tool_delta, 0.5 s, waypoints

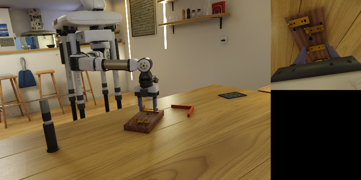R 38 331 918, 0 100 0, 91 0 -42, 63. Base. Camera 399, -2 24 97, 100 7 0

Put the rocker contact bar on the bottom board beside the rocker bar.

R500500500500500500490 B500484500
